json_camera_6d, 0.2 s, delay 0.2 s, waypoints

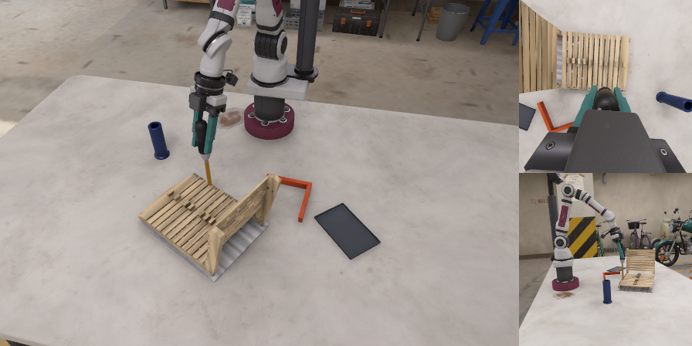R -139 -68 884, -19 84 51, -77 -45 46, 31. Camera 765, -1 -71 -70
{"arm": {"position": [-0.139, -0.068, 0.884], "rotation": [-0.611, 0.303, -0.731, -0.768, -0.451, 0.455], "gripper": 0.031}}

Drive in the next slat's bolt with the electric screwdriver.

{"arm": {"position": [-0.138, -0.069, 0.884], "rotation": [-0.610, 0.305, -0.732, -0.768, -0.454, 0.451], "gripper": 0.000}}
